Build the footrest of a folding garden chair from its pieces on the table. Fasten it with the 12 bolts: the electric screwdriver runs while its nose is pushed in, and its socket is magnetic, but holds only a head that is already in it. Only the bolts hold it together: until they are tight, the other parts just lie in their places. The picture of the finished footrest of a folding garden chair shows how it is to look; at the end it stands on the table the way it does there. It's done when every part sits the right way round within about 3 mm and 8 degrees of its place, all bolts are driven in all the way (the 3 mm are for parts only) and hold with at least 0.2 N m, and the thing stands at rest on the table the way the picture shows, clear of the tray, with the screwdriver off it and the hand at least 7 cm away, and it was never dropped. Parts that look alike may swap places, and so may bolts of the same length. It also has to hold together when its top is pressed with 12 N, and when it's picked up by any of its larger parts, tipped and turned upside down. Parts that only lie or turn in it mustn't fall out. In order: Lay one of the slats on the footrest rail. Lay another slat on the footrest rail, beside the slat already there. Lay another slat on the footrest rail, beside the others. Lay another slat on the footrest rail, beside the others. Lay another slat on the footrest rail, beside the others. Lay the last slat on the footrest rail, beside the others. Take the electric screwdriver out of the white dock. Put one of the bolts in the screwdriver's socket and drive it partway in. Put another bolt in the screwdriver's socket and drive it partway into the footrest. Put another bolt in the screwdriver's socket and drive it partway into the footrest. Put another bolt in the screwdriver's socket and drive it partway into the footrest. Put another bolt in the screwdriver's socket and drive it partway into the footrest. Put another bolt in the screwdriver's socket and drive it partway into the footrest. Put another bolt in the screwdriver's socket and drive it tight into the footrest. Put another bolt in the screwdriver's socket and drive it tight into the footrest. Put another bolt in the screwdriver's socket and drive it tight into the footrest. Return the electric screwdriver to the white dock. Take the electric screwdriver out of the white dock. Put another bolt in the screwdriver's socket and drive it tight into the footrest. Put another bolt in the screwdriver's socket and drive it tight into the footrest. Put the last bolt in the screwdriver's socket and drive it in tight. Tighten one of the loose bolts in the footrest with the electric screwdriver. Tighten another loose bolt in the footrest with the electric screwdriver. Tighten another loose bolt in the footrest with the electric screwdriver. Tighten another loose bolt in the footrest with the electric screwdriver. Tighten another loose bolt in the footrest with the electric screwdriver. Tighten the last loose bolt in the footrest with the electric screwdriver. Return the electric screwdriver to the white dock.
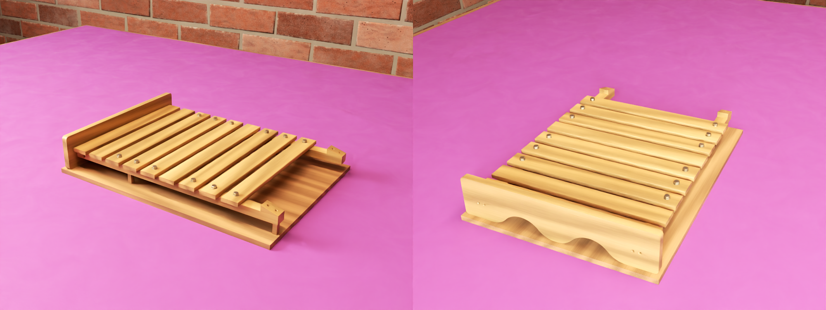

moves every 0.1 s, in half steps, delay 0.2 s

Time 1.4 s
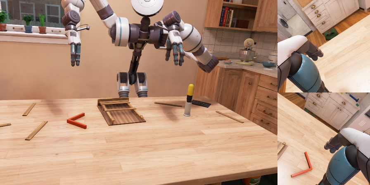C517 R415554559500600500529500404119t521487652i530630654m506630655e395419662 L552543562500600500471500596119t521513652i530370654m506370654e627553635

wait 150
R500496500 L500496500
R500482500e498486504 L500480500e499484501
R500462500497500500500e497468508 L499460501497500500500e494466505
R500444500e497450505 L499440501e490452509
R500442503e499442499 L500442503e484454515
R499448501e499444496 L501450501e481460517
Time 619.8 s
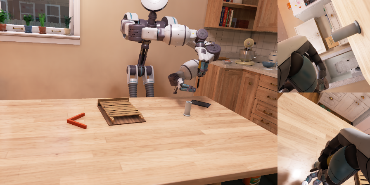C517 R610568614493599513503513401019t522539653i533578655m509580654e497511644 L608599615583507445553517583000t524450633i528435635m509445587e661541718

hold
hold
hold
hold
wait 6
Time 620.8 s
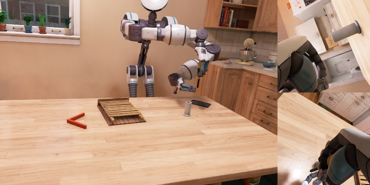C517 R610568614493599513503513401019t522539653i533578655m509580654e497511644 L608599615583507445553517583000t524450633i528435635m509445587e661541718

L501500501
L508504506503498500500
L513508512511494501500
L512508513523490501500e504486499
R499494499i499491497 L508504512530486503500
R493486493 L506502510534484505500
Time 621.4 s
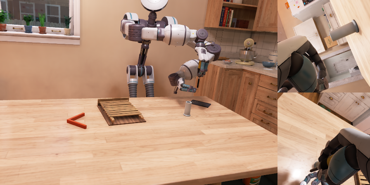C517 R610568614493599513503513401019t522539653i533578655m509580654e497511644 L609601616585510448551513585000t524450633i528435635m509445588e662540719

R480476483503498497500 L506504513537484505500e498482489
R451468472509494495500 L506504513537486505500
R421470466515488492500e407496486 L506502513536486508500
R399484464516486491500 L503506516536488511500
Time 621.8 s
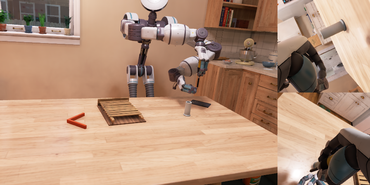C517 R608565612494599514504515401019t522539653i534577655m509580654e492510643 L611602619589522460542493591000t524450633i528435635m509445588e662536717

R390496469515486490500t501523492e374512494 L502504514538488512500
R387506475512488489500 L506506516536490513500
R388510479509490492500 L509504516537492515500e506476498
R388514482507492493500 L510506518536494516500
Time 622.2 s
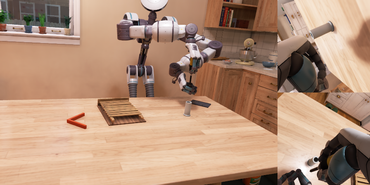C517 R588562606498597523515523404019t522539653i534577654m509580654e468512642 L612604623590536475536472589000t524450633i528435635m509445588e663533716

R388514485505492493500e383512519 L509506519534494520500
R387518488503492495500 L511508522533494522500
R389518492502494496500 L513508523531496523500
R391520492500494497500e396508534 L513510523531498526500
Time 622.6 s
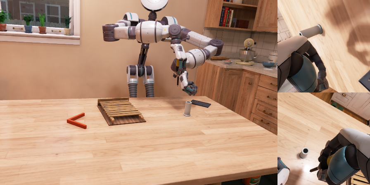C517 R566566603502596527522526406019t522539653i534577654m509580654e444515646 L614606627585551489537455582000t524450633i528435635m509445588e665530717

R391524492499494499500 L513512523530498527500
R390528494497494500500 L511512525528500529500
R390532494496494501500e404506545 L510512526525500531500e525492528
R390534494494494502500 L513510526522500534500
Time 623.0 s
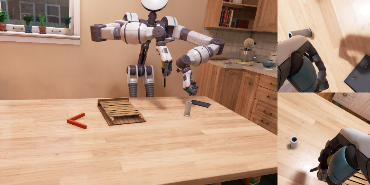C517 R544570602503597526526524407019t522539653i534577654m509580654e424517654 L616609633576565502544446571000t524450633i528435635m509445588e669528722

R394532492494494502500 L513510526519502534500
R396534494493494504500 L514514528518502535500
R398538494491492505500e425498551 L514516528515502538500
R398544494488492508500 L517518528513500539500
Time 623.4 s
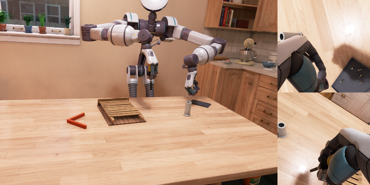C517 R522578601501598522530521407019t522539653i534577654m509580654e406519665 L617612639560579512558447562000t524450633i528435635m509445588e674528729

R405550496488490511500 L517518528510500539500
R416556499487490512500 L515518526505500539500
R433552500488492511500 L516518524501500540500e522514558
R456546502494496508500 L517522525499500541500
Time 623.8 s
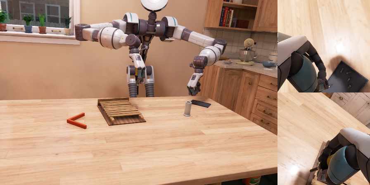C517 R502587600493599514535515408019t522539653i534577654m509580654e394519675 L618616644538591519571458557000t524450633i528435635m509445588e680530739

R479528500 L514522525496498541500
R493516501 L514528525495496539500
R499502499 L514526522491496538500
L514528522488496538500
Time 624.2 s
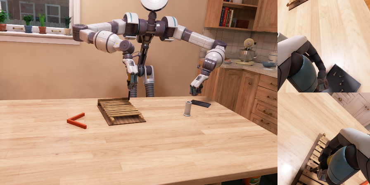C517 R493596600489599510537514408019t522539653i534577654m509580654e391520678 L620620649512598518579480558000t524450633i528435635m509445588e683535751

L513530521490496533500
L510532515493496522500
L505528509e501512516
L501520504
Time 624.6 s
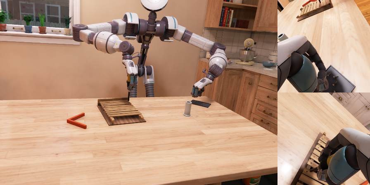C517 R493596600489599510537513408019t522539653i534577654m509580654e391520678 L621625652488599512580503560000t524450633i528435635m509445588e685541761

hold
hold
hold
hold
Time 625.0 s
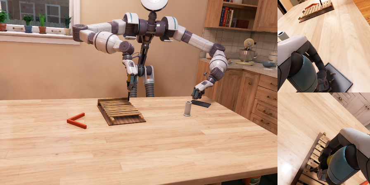C517 R493596600489599510537513408019t522539653i534577654m509580654e391520678 L622628653485598511579505561000t524450633i528435635m509445588e685541761

R501498501499500499500
hold
hold
hold
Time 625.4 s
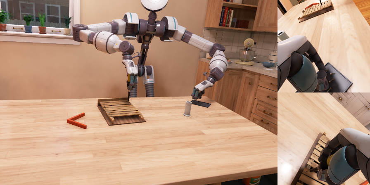C517 R493596600489599509537513408019t522539653i534577654m509580654e391520678 L622628653485598511579505561000t524450633i528435635m509445588e685541761

hold
R500498500
hold
hold
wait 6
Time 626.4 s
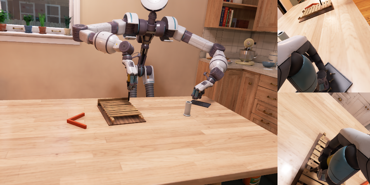C517 R493596600489599509537513408019t522539653i534577654m509580654e391520678 L622628653486598511579505561000t524450633i528435635m509445588e685541761

R500498503500498500500t502523492
R501498504499496499500
R502498506499494499500
R504500507500494500500
R504500504500494500500
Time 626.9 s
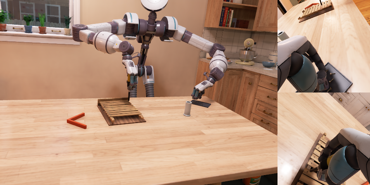C517 R493596600490599509538512408019t522539653i534577654m509580654e390520679 L622628653485598511579505561000t524450633i528435635m509445588e685541761

R503502503500494500500
R501502501500494500500
R501504501500492500500
R501504501
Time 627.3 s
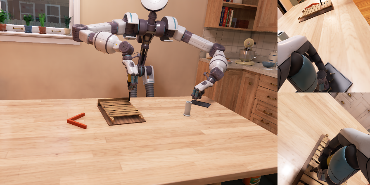C517 R494597601489599508542512410019t522539653i534577654m509580654e390521679 L622628653485598511579505561000t524450633i528435635m509445588e685541761

R500502500500494500500
R500502500500494500500
R500502500500492500500
R500502503500494500500e496492501
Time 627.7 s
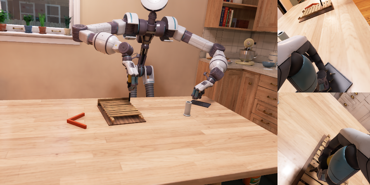C517 R494598601489599508546512412019t522539653i534577654m509580654e390521679 L622628653486598511579505561000t524450633i528435635m509445588e685541761

R498502504500494500500
R498502504500494500500
R497502505500494500500
R498500504499494499500
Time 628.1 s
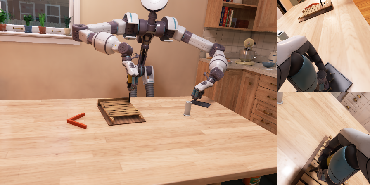C517 R494598602488599507550512415019t522539653i534577654m509580654e390520679 L622628653485598511579505561000t524450633i528435635m509445588e685541761

R498500504500492500500
R500500500500492500500
R502502496500494500500t501522492
R503502495500494500500
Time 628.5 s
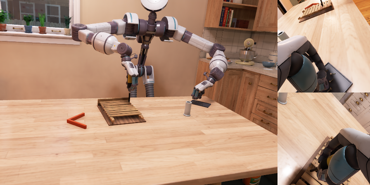C517 R494599602488599506555512417019t522539653i534578654m509580654e389520680 L622628653486598511579505561000t524450633i528435635m509445588e685541761

R503502495500494500500
R503498495
R500498497500498500500
R500496500
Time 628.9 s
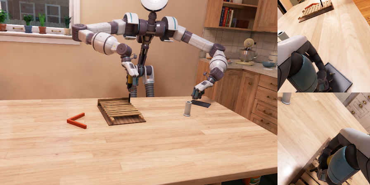C517 R494599601488599506558512419019t522539652i534577654m509580654e389520679 L622628653486598511579505561000t524450633i528435635m509445588e685541761

hold
hold
R500498500
hold
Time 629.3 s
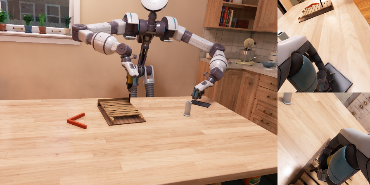C517 R494599601488599506558512420019t522539652i534577654m509580654e389520679 L622628653486598511579505561000t524450633i528435635m509445588e685541761

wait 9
R501498499
hold
R501500499
R501502501
R501502501
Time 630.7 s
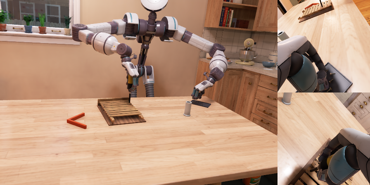C517 R494599601488599506558512420019t522539652i534577654m509580654e390520679 L622628653486598511579505561000t524450633i528435635m509445588e685541761

hold
R501502499
hold
R502502496
